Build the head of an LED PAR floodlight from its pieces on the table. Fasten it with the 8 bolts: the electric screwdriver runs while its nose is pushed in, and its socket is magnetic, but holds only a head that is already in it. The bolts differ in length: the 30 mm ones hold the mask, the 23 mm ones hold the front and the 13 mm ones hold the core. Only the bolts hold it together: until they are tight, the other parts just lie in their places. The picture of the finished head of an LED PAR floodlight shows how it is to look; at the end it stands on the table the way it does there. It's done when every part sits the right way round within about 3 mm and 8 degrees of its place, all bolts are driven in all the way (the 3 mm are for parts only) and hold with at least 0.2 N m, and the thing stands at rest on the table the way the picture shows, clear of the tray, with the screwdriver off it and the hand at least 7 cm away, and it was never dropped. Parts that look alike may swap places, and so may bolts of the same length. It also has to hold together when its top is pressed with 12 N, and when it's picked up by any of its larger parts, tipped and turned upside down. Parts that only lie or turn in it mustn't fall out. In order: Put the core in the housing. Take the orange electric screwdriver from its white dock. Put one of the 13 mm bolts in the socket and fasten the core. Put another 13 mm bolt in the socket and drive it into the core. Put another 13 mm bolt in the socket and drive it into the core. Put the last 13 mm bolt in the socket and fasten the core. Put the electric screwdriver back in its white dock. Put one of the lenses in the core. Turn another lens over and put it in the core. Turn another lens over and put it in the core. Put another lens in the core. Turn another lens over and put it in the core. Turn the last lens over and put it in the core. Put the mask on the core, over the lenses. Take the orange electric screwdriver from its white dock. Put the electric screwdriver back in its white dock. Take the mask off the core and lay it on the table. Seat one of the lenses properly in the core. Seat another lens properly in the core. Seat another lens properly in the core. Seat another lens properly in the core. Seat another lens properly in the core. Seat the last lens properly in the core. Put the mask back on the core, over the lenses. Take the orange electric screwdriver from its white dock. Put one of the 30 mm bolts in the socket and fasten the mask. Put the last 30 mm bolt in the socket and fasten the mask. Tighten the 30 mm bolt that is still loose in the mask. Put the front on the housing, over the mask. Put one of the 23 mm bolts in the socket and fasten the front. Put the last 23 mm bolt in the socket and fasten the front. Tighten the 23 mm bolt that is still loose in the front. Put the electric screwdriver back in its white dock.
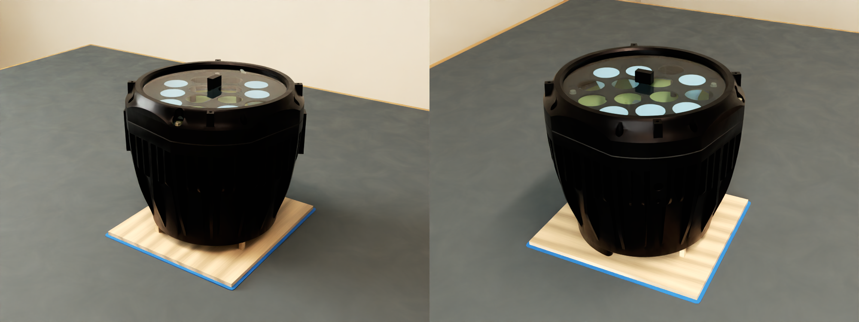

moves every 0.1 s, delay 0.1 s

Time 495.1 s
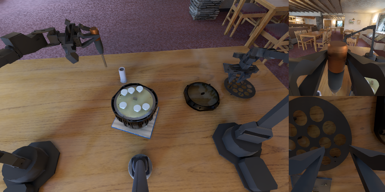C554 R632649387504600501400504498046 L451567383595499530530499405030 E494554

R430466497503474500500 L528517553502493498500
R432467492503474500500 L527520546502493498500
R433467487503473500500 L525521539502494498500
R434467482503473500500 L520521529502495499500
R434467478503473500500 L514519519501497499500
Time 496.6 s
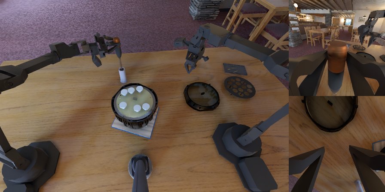C554 R552618381500600506448505415046 L463592408591503542542496409030 E494554

R426470492503480502500
R426471486503480502500
R428473479502481502500
R431475474502481502500
R434477468502481502500
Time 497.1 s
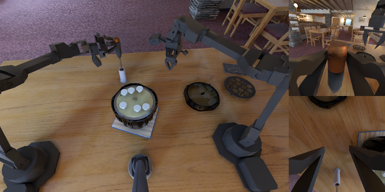C554 R524610376499600507471506404046 L463592408591503542542496409030 E494554

R436478462502481503500
R439480456502480503500
R441482452501480503500
R448488452501482502500
R456495455500485501500
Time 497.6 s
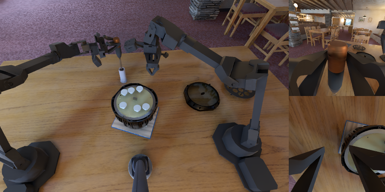C554 R501606360496600506496506400046 L463592408591503542542496409030 E494554

R468501463501488501500
R480505473501491502500
R489506484
R495509492501497502500
R499503495
